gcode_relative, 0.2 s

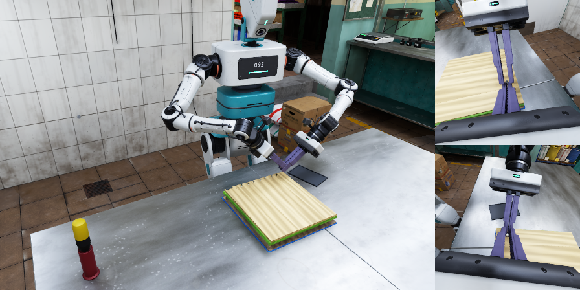R 484 -59 878, 0 71 -71, 100 0 0, 12. L 485 -45 852, 0 -76 -66, -100 0 0, 2. Base. Camera 1407 -735 1555, -81 35 -47, 39 92 2

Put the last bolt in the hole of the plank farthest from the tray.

T1 G91 G1 X-0.2 Y0.0 Z-2.9
T2 G91 G1 X0.0 Y0.0 Z0.0 A0.0 B0.0 C0.0 S3.8
